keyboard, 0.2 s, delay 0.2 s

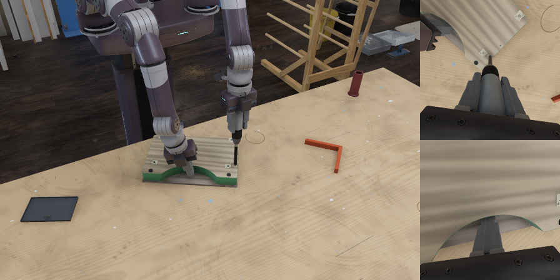R -72 865 934, 26 95 16, 97 -26 -4, 0. L 79 694 947, 0 100 -1, 89 0 46, 32. Base. Camera 899, 0 62 78, 100 1 0

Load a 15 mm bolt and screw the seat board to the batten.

L> x10
